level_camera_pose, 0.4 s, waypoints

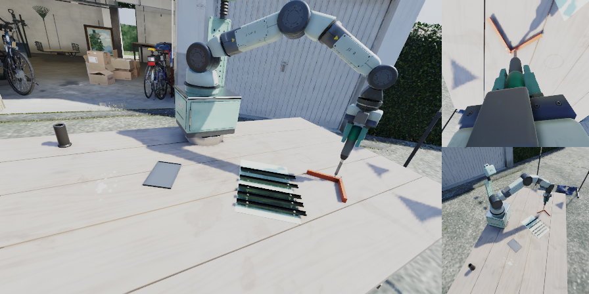R 504 267 646, 0 100 0, -76 0 65, 34. Camera 451, 5 47 88, 99 -11 0
R626567412500600500424500565034

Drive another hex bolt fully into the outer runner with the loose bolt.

R626567412500600500424500565000
